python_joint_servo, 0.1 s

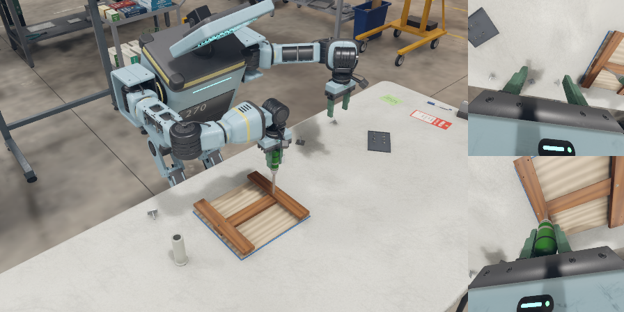R joints 115 7 -89 91 -91 91 -89, 454 39 183, 0 0 -100, -13 -99 1, 31. L joints 110 60 -65 107 93 -110 46, 469 339 282, 0 -1 -100, 0 -100 1, 70. Torso joints 418. Base. Camera 1340 -779 1122, -65 47 -60, 61 79 -4
right.servo_j([2.002, 0.122, -1.554, 1.593, -1.582, 1.592, -1.545])
right.gripper.move(0.031)
left.servo_j([1.913, 1.052, -1.134, 1.861, 1.629, -1.918, 0.808])
left.gripper.move(0.070)
torso.move(0.418)
base.move(0.000, 0.000, 0.000)

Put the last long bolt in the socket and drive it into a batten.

right.servo_j([1.995, 0.124, -1.559, 1.593, -1.588, 1.583, -1.546])
right.gripper.move(0.000)
left.servo_j([1.914, 1.051, -1.134, 1.859, 1.629, -1.918, 0.807])
